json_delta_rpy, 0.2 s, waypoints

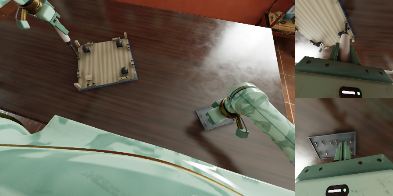R 366 -202 791, 0 0 -100, -64 77 0, 3. L 526 538 942, 30 -5 -95, 17 99 0, 30. Base. Camera 137 18 1323, 42 13 -90, 29 -96 0

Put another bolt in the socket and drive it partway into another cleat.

{"right": {"position": {"x": -0.1, "y": -0.2, "z": 0.0}, "grip": 0.05}, "left": {"position": {"x": 0.5, "y": -1.5, "z": 0.5}, "grip": 0.00}}
